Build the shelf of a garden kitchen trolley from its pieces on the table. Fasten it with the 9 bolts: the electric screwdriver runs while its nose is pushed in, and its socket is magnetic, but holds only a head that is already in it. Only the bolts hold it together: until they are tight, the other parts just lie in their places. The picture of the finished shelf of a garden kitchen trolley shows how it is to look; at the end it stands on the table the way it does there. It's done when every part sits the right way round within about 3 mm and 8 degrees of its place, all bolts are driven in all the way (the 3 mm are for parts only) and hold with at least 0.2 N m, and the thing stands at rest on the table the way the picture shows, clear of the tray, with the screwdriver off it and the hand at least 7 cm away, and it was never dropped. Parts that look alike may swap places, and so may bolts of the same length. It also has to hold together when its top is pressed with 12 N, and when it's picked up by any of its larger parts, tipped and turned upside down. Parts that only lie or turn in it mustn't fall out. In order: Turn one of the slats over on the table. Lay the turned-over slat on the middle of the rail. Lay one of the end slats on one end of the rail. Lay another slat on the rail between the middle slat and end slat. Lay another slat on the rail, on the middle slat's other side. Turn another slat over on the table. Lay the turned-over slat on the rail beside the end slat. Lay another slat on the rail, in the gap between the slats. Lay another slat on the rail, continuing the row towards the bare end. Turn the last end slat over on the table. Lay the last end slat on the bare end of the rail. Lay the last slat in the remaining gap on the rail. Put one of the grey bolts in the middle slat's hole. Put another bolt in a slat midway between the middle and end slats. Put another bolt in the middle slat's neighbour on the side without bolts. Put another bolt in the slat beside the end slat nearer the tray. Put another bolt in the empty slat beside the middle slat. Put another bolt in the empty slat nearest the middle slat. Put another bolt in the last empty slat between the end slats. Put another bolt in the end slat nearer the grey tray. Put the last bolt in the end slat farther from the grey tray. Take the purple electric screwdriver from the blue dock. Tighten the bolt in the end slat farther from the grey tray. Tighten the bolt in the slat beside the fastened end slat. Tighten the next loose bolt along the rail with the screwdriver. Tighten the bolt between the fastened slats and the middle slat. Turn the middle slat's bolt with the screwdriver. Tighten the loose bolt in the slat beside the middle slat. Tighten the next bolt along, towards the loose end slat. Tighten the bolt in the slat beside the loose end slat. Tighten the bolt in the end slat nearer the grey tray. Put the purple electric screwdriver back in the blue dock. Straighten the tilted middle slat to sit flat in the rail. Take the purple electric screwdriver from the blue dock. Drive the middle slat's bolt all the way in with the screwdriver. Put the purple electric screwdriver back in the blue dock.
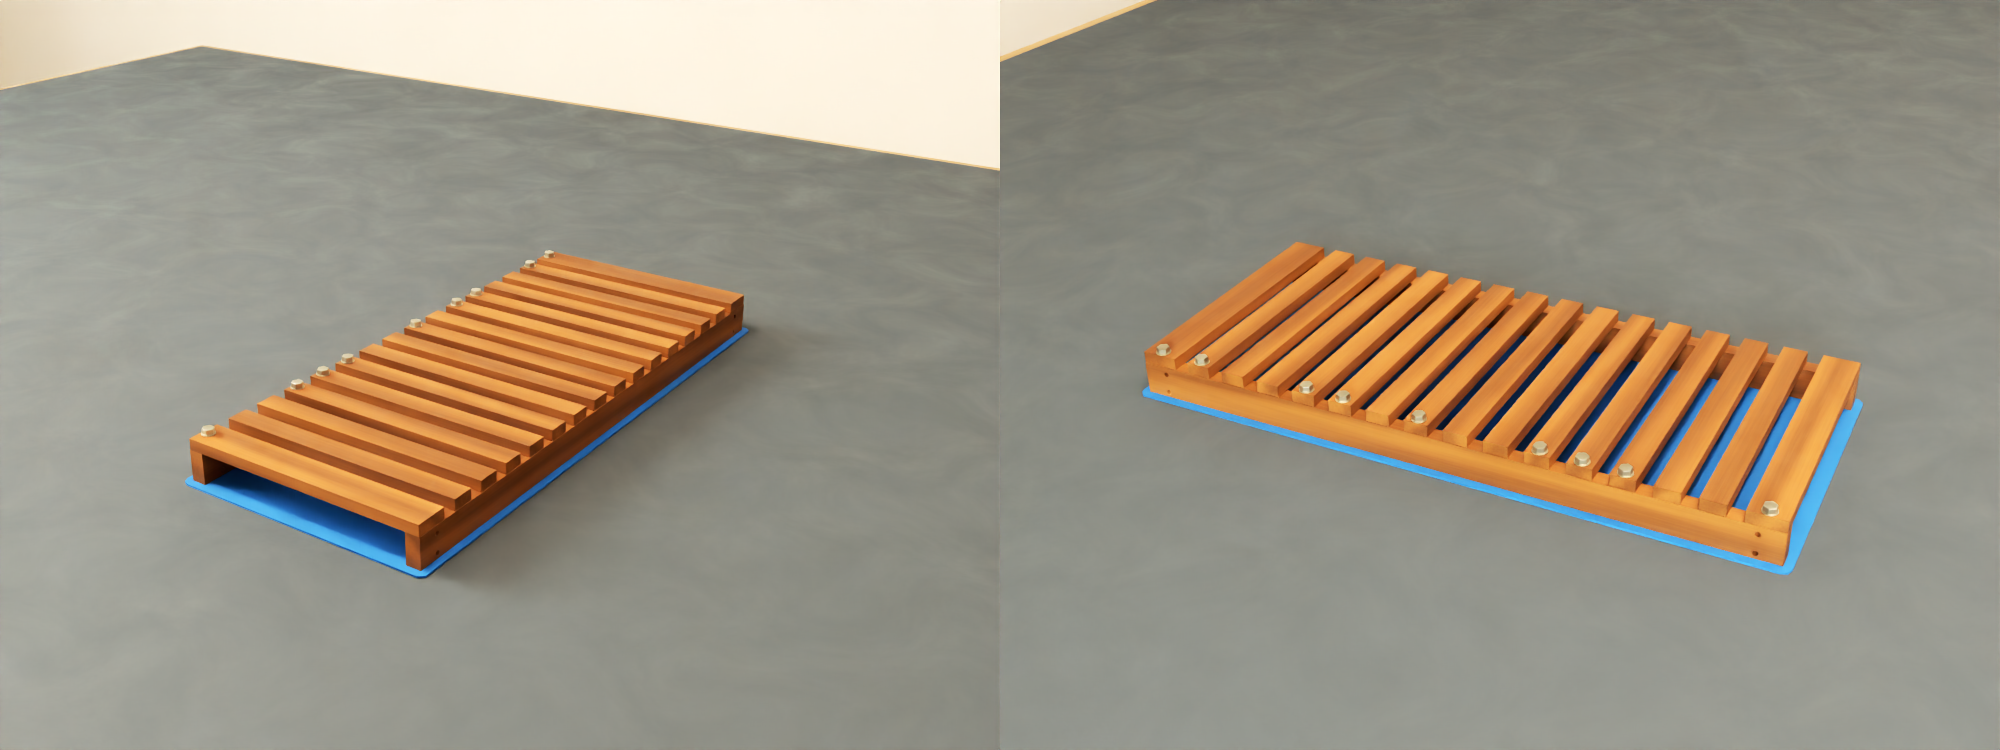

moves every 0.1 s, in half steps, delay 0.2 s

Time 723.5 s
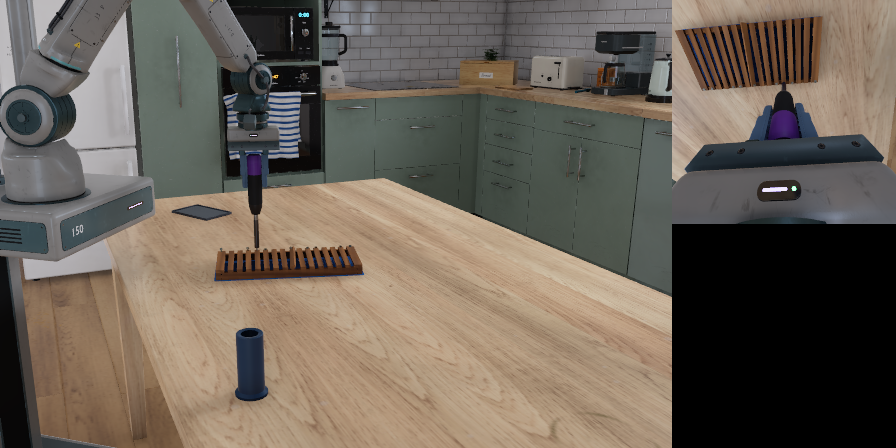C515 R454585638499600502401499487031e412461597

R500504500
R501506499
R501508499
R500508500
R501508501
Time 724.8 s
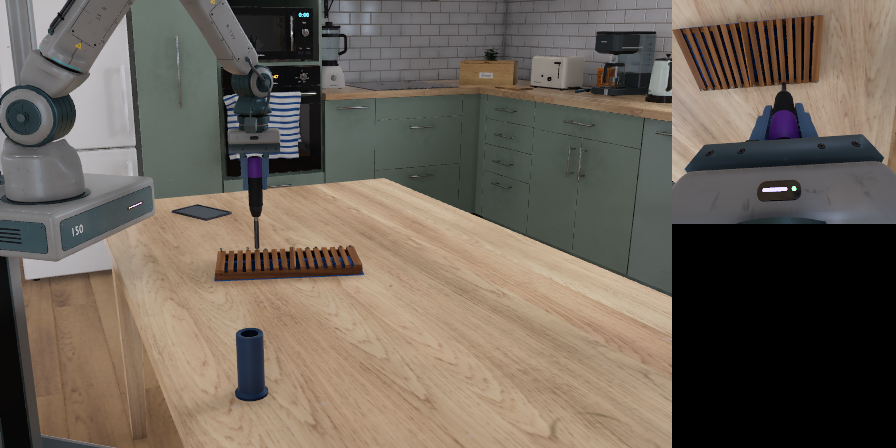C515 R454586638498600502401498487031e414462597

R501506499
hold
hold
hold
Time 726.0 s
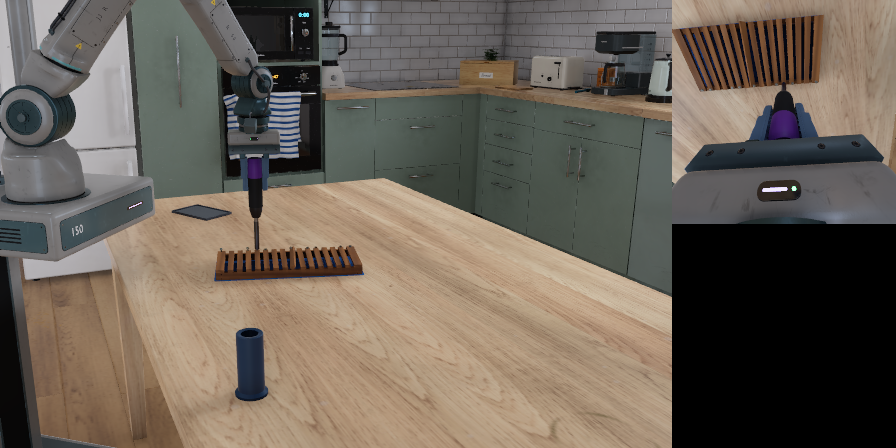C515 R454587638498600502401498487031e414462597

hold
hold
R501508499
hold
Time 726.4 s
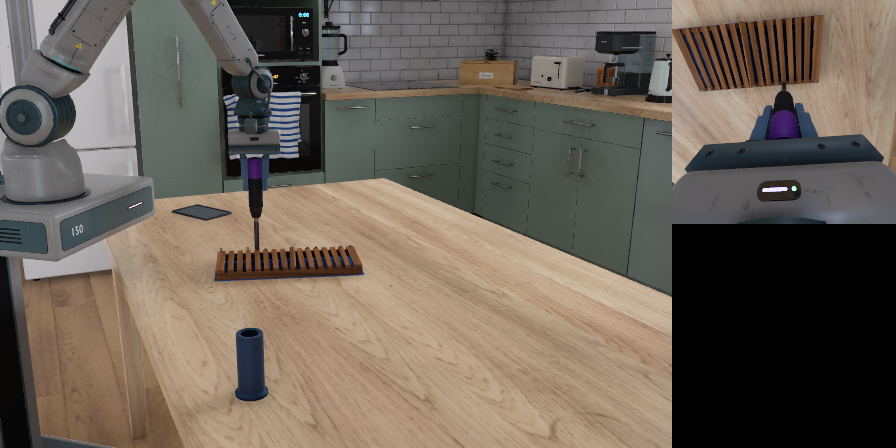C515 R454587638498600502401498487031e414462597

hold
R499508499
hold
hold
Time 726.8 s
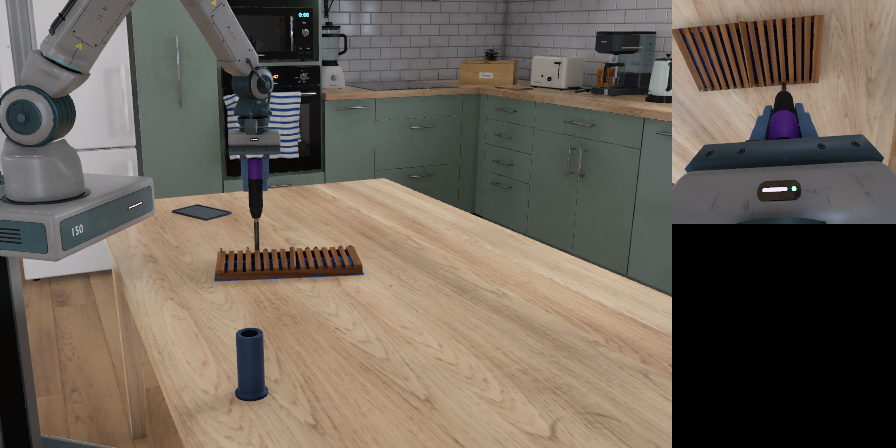C515 R454587638498600502401498487031e414463597

hold
R501508499
hold
hold
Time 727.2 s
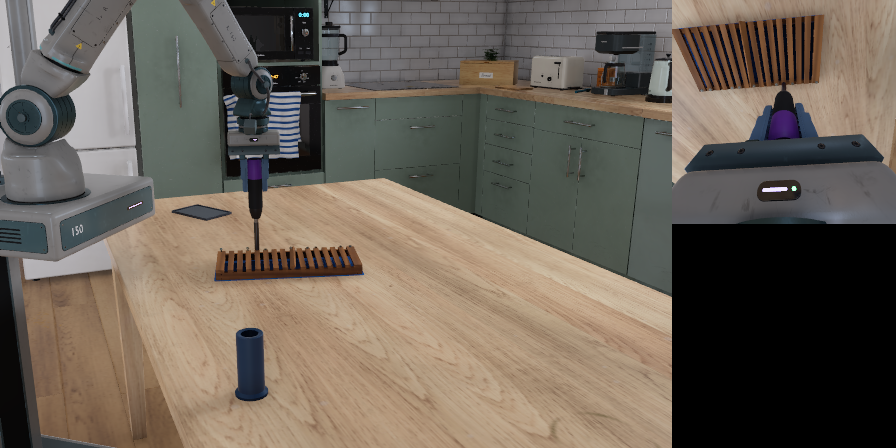C515 R454587638498600502401499487031e414463597

hold
R500508497
hold
hold
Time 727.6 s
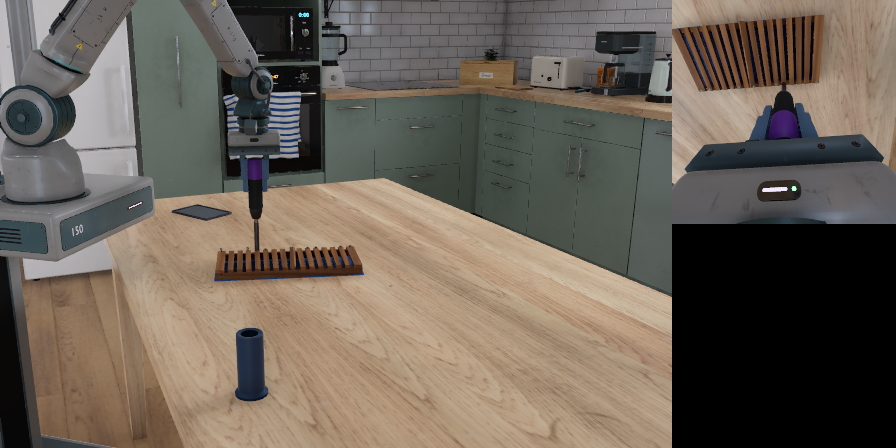C515 R454587638498600502401499486031e414463597

hold
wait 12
R500506497
R500500497
R504496498497500503500
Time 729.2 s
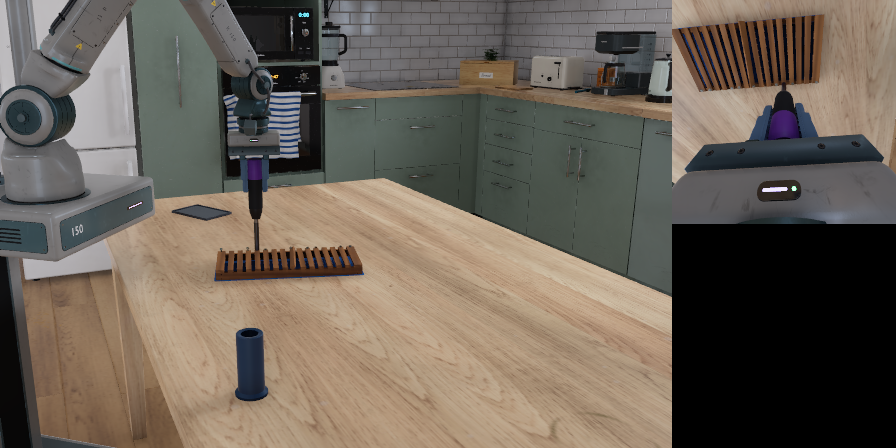C515 R454587638498600502401499487031e414463597

R513498501496500510500
R523504502496500518500
R534506502495500528500
R541510503494500533500
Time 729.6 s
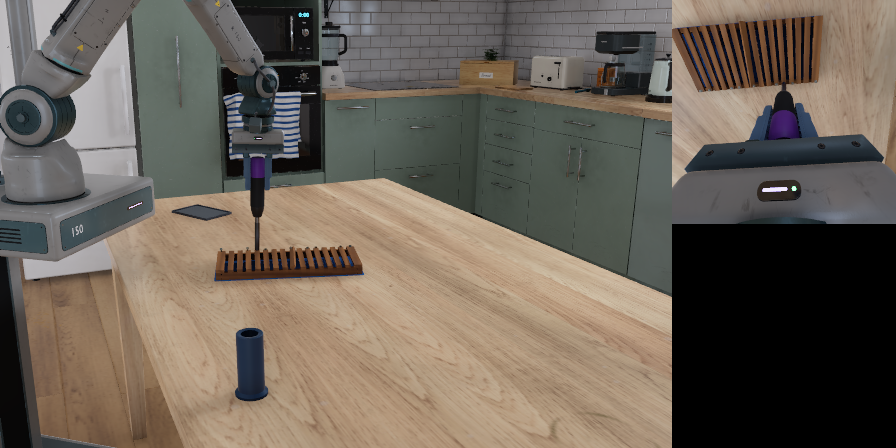C515 R457586639491600501401491487031e418466596

R545514505494500536500
R544516503492500534500
R540518502494500533500
R531516502495500526500
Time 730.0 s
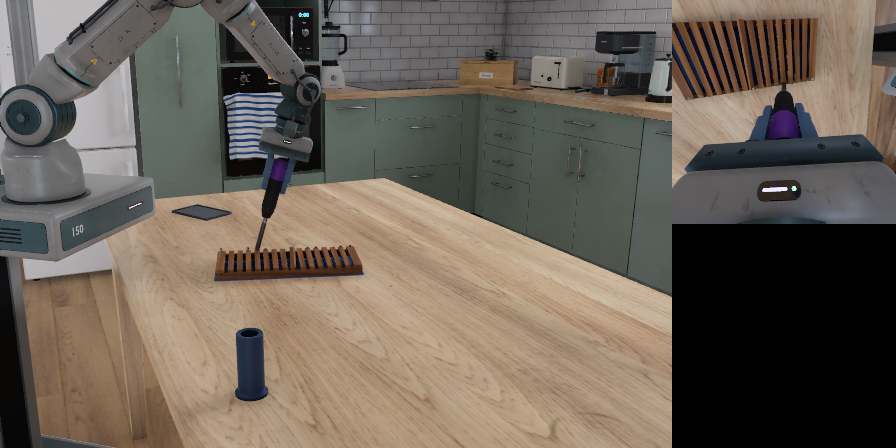C515 R466588640464593497407464488031e434481596

R518510501498500514500
R508502500497498506500
R504496498
R504490498499500499500
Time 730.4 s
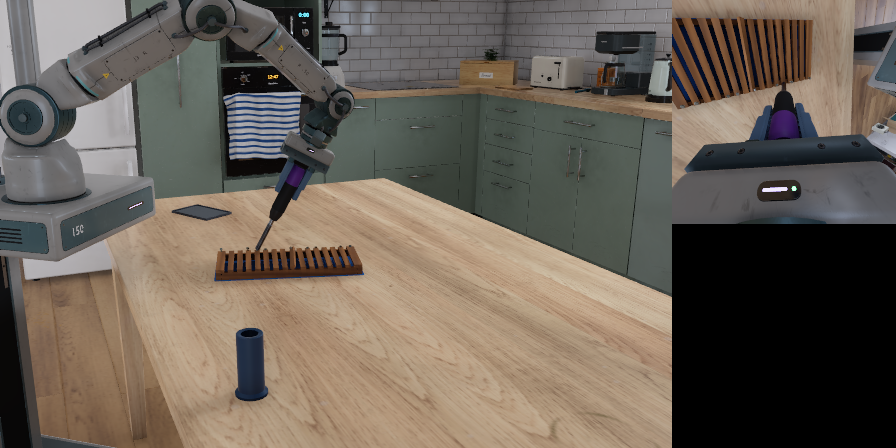C515 R471590640451587496413451489031e441492598

R503482500498500496500
R496478504498500490500
R485480510492500482500
R472484518487498476500
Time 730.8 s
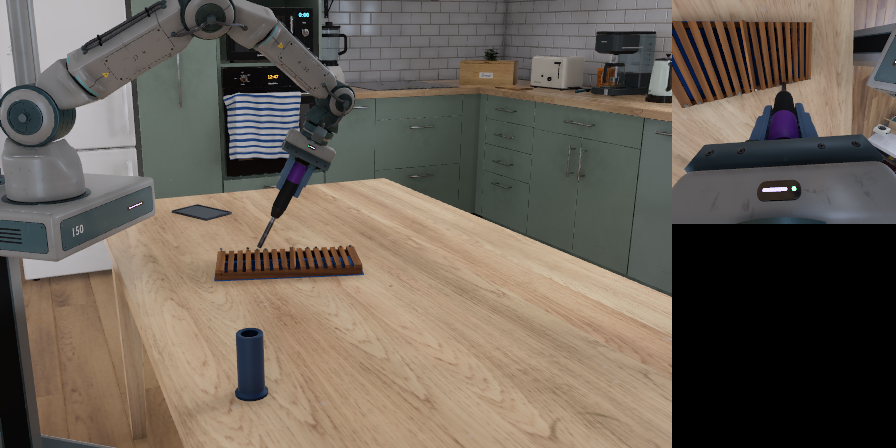C515 R472587640455589495412455489031e439489598

R462490522482496472500
R458494524478496471500
R455496521477496469500
R455498524477494469500
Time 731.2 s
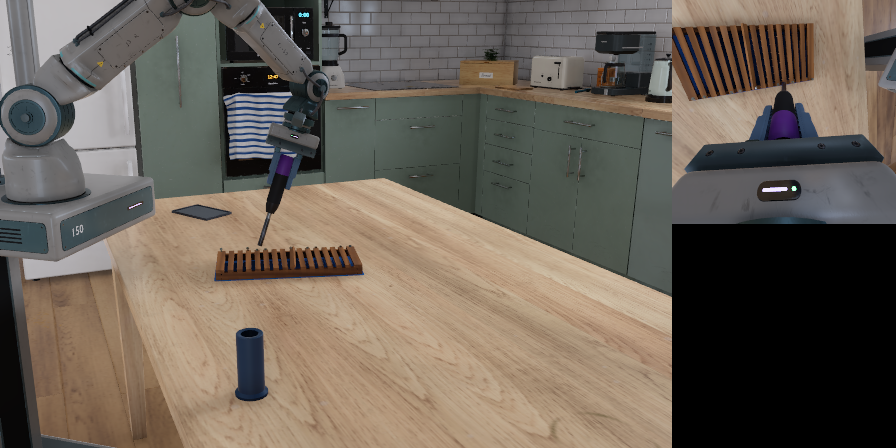C515 R464586645473595482404472492031e429478606

R455498524478492468500
R460498525479492472500
R467498521484492479500
R479498513488494486500
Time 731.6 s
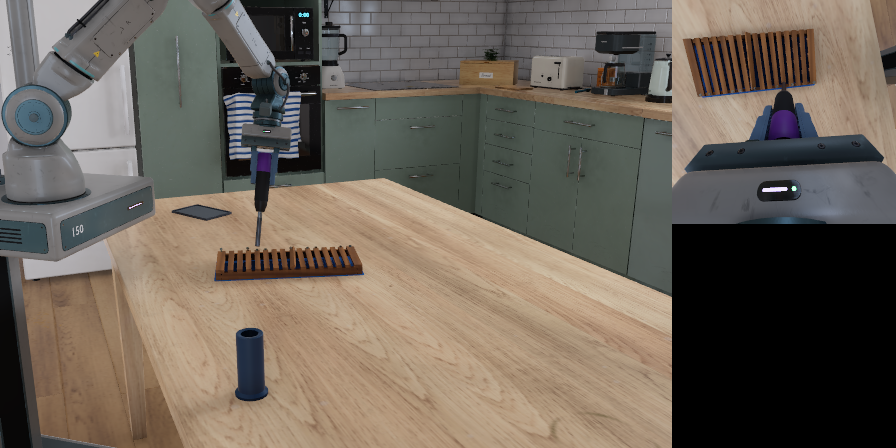C515 R455586650496594466401492490031e419471619

R490498504
hold
hold
hold
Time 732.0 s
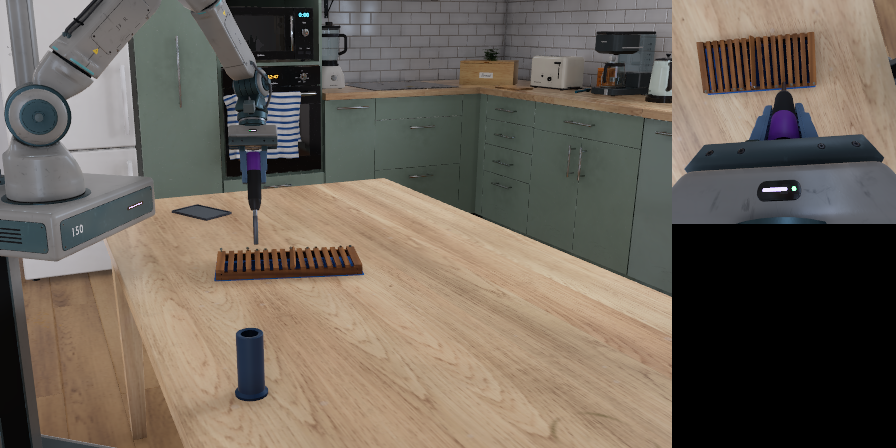C515 R452586652503592461401498488031e416470623

R499498501
hold
hold
R499498499499500499500
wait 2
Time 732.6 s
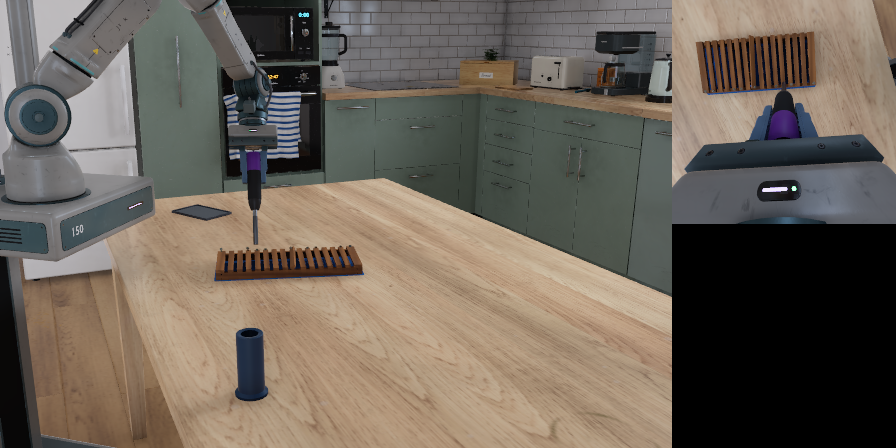C515 R452586652503592461401498488031e416470623

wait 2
R496498502
R485498505
R478500506
R475500506
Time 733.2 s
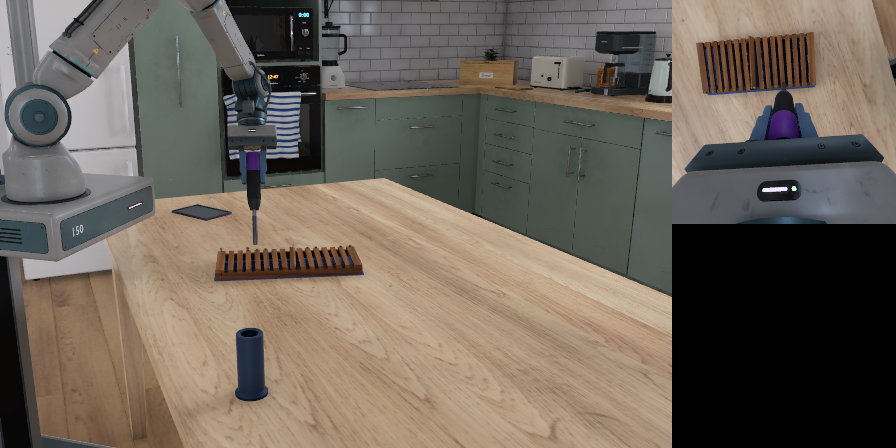C515 R451586652503592461401498488031e416469624

R482502505
R492504503
R499506499
R500504497
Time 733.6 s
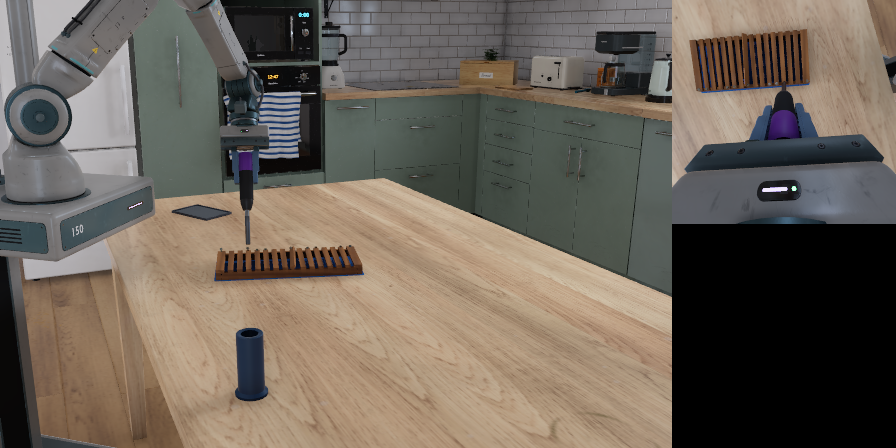C515 R447587653503592461401498488031e414469625

R501502496
R501500496
R501500493
R500498494
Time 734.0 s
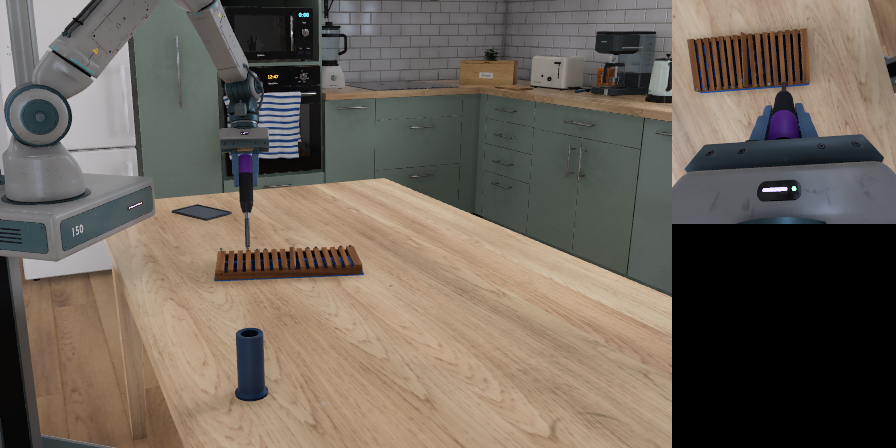C515 R447588653503592461401498488031e415469625

R500498494
hold
R501496487508500500500
R505490472523500502500
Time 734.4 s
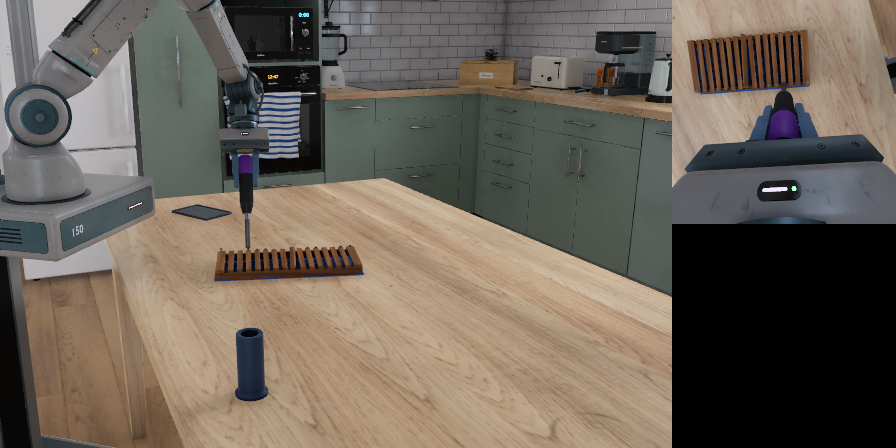C515 R447588652503592461401498488031e415469624

R507488457534500505500
R509490453537500505500
R509492456537500505500
R507496457536500506500
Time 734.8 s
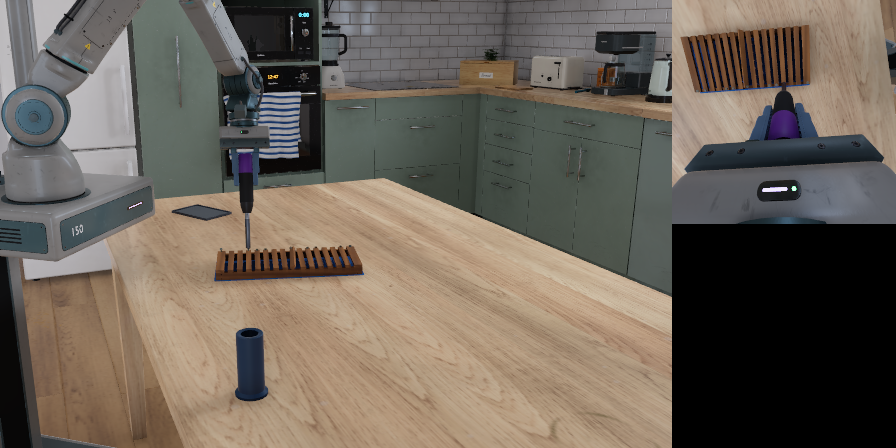C515 R449585644501598482401498487031e412462610

R506498467527500504500
R502498483513502501500
hold
R501498501
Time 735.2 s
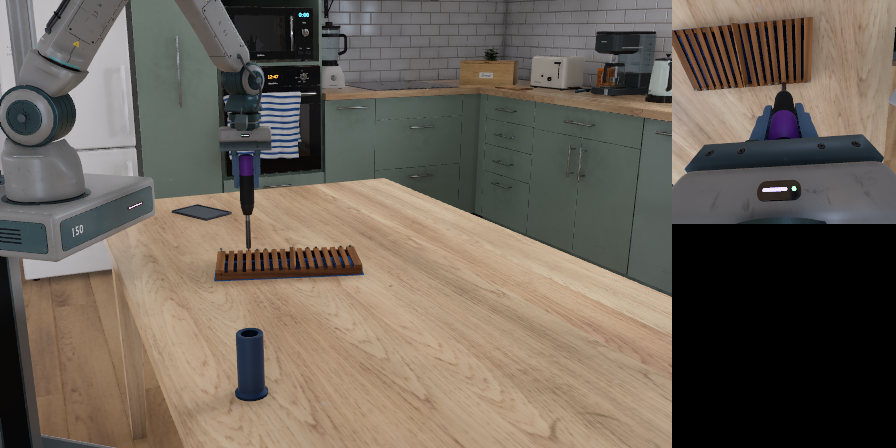C515 R450585637498600502401498487031e410460596

hold
hold
hold
hold
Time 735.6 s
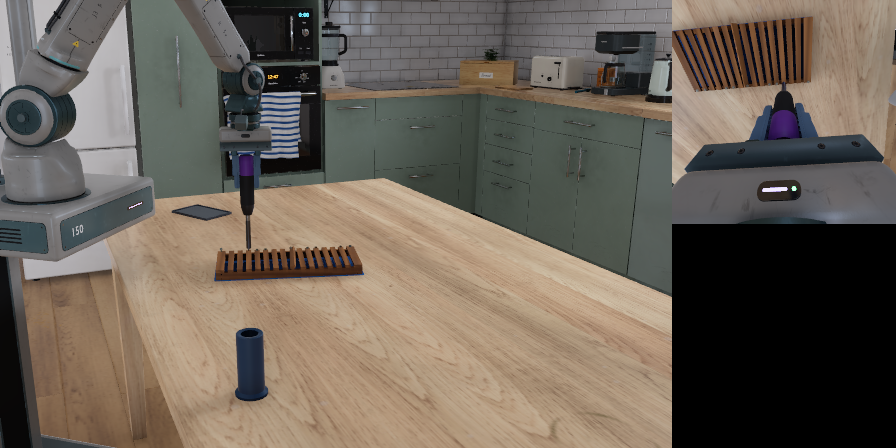C515 R450585638498600502401498488031e411460597

hold
R501500499
R500504500
R501506499
R501508499
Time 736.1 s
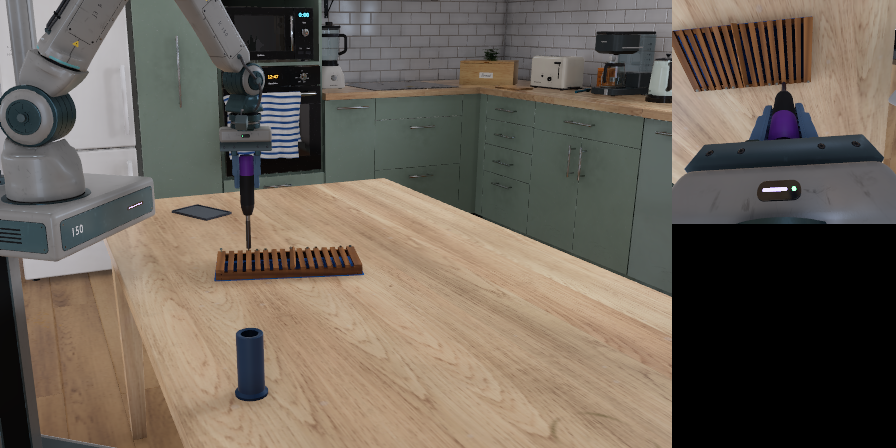C515 R450585638498600502401498488031e411460597

R500508500
R500510500
hold
hold
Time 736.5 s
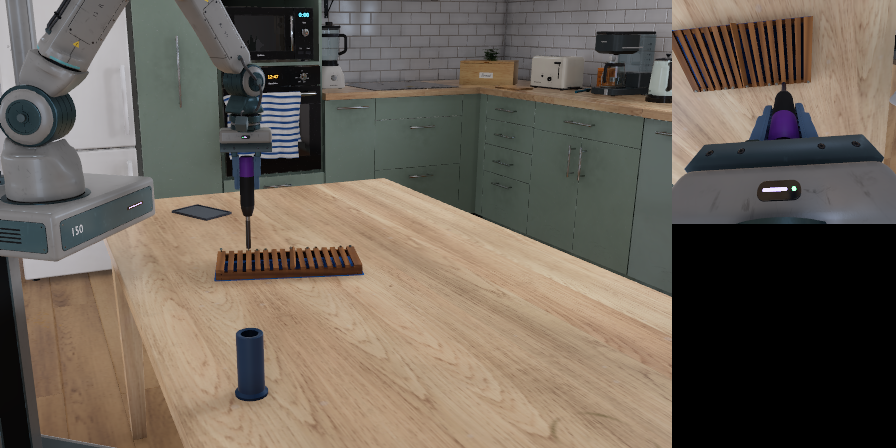C515 R450586638498600501401498488031e411460597

R501506499
R500506497
hold
R499508499
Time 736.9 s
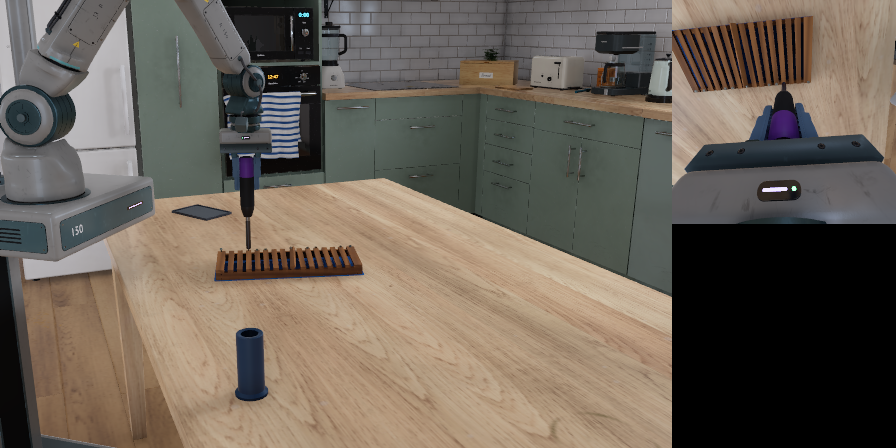C515 R450586638498600502401498488031e412461597

hold
hold
R501506499
hold
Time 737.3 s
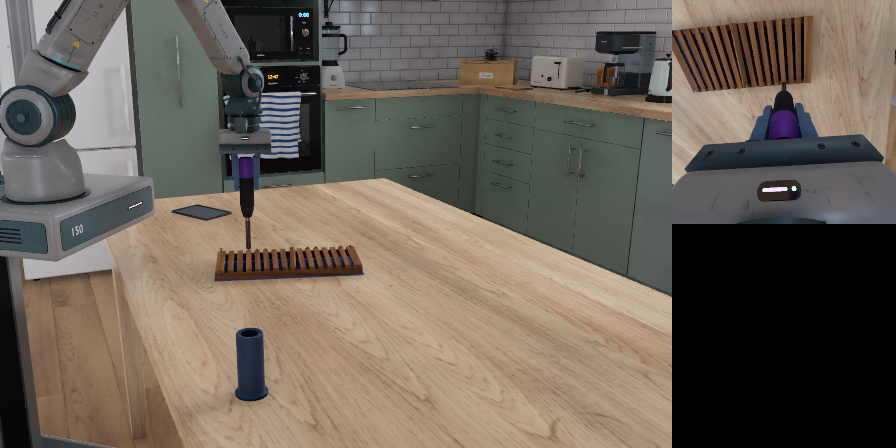C515 R450586638498600502401498488031e411460597

hold
R500508500
hold
hold
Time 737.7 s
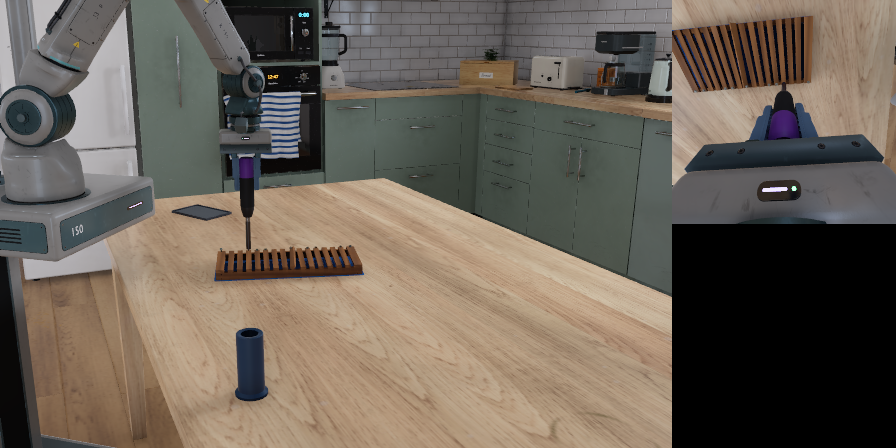C515 R450586638498600502401498488031e412461597

hold
R500508497
hold
hold
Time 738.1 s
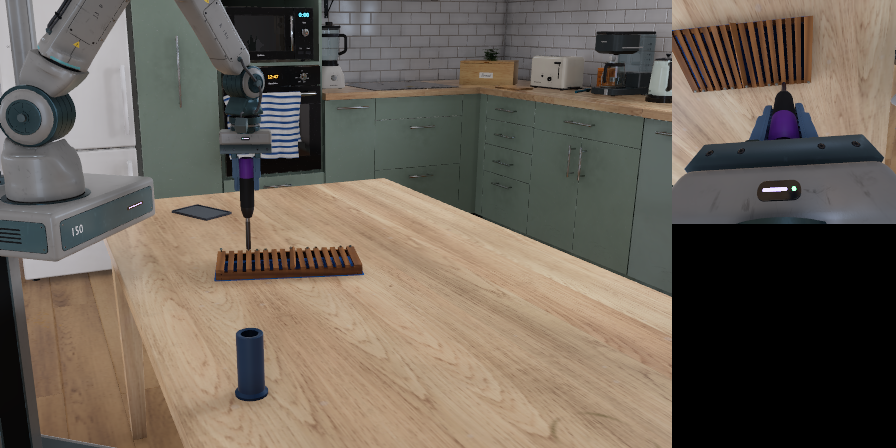C515 R450587638498600502401498488031e412461597

hold
hold
hold
hold
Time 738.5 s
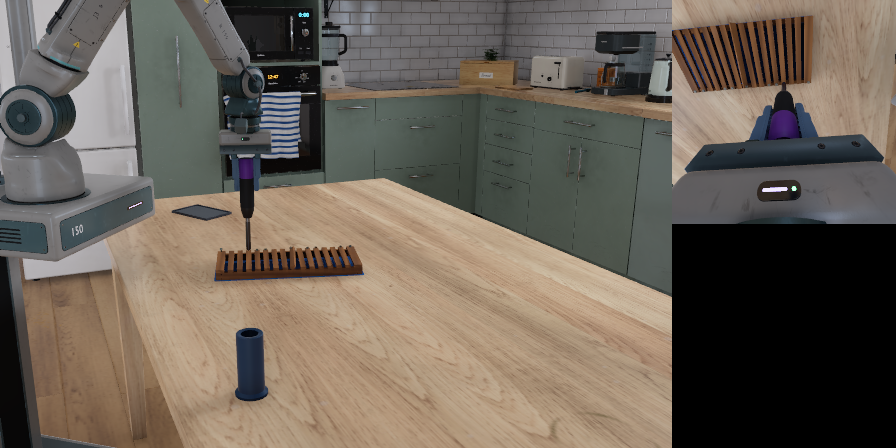C515 R450587638498600502401498488031e412461597

hold
R501508499
hold
hold
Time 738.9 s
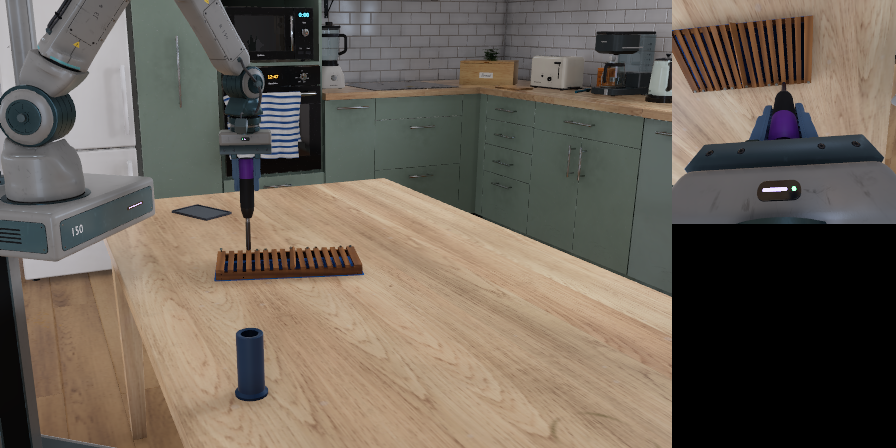C515 R450587638498600502401498488031e412461597

hold
hold
hold
hold
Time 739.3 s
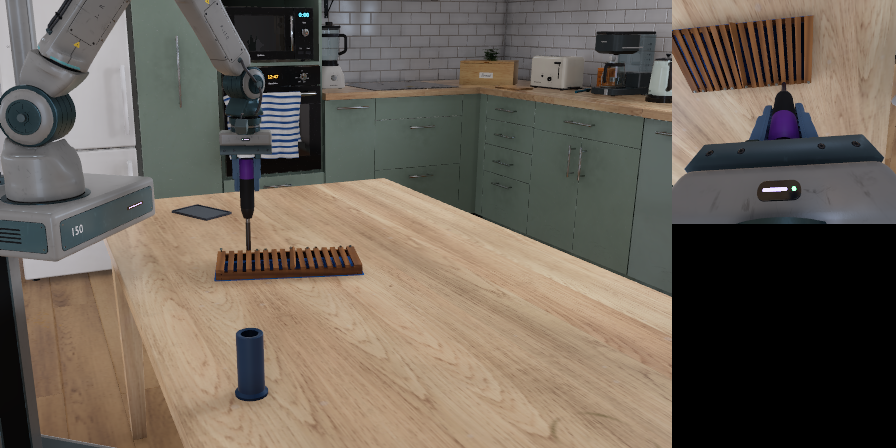C515 R450587638498600502401498488031e412461597

R500508500
hold
hold
hold
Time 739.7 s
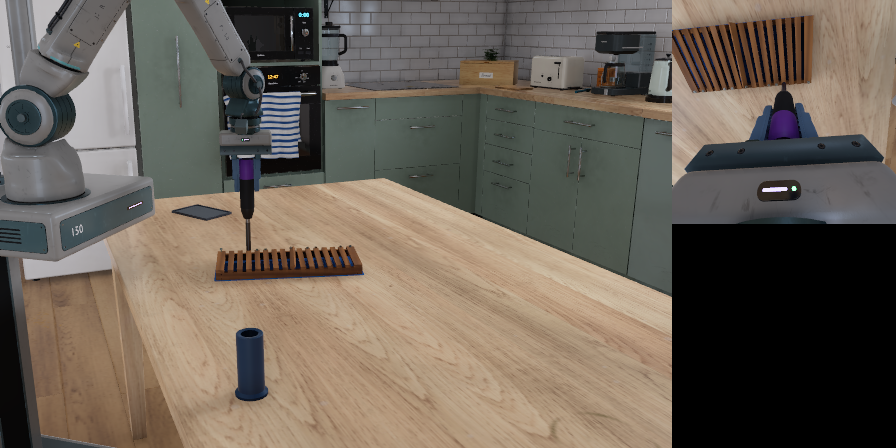C515 R450587638498600501401498488031e412461597

hold
R501508499
R501508499500500497500
hold
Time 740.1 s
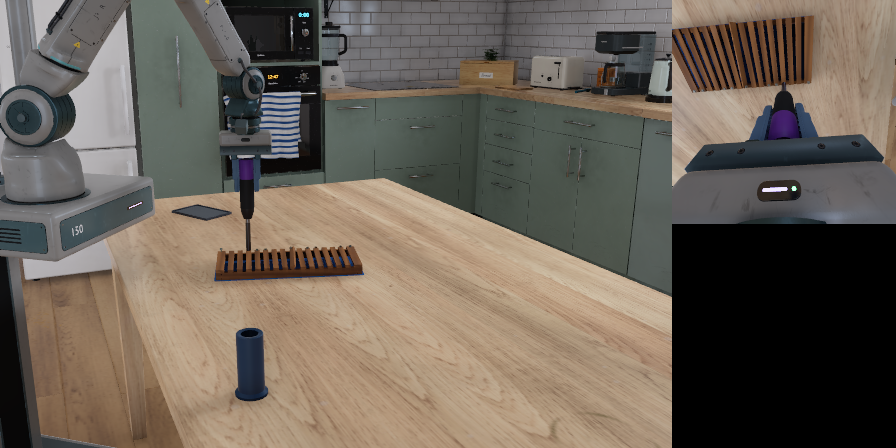C515 R450587638498600501401498487031e412461597

hold
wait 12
R501504499
R501498499
R506496500499500504500
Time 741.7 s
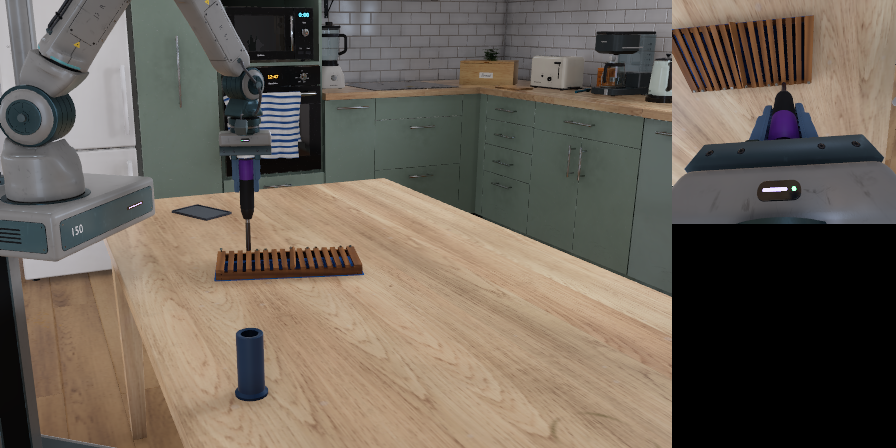C515 R450587638498600502401498487031e412461597

R517500502497500511500
R530504503496500521500
R540506505495500528500
R545508505495500531500
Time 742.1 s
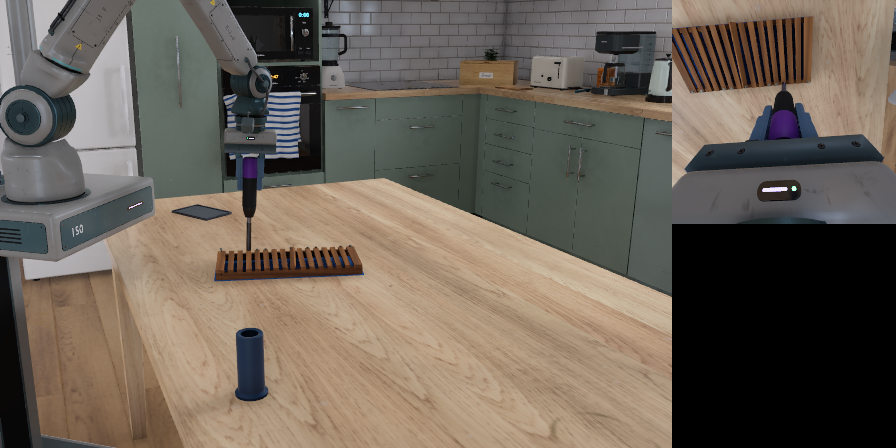C515 R453586638488599500401489487031e417465595

R547512506495500534500
R545514505495500531500
R541514503495500528500
R528510502496500521500
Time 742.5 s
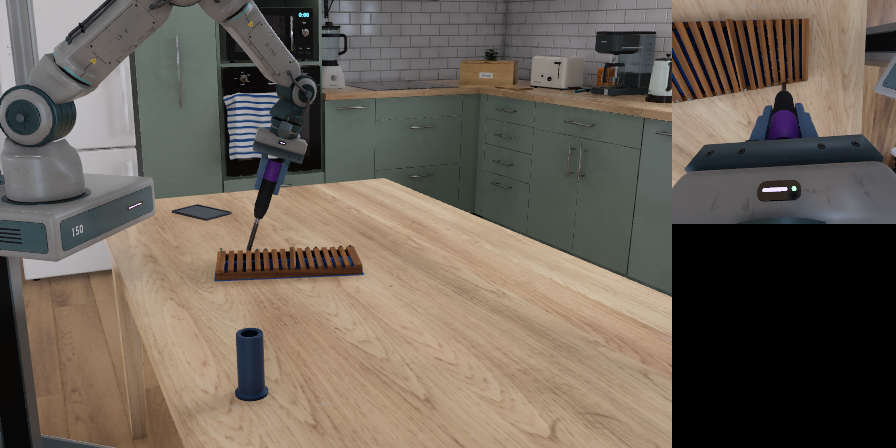C515 R463588639462592497408462488031e433481595

R516506501499500510500
R507498501
R504492501
R504486501499500499500
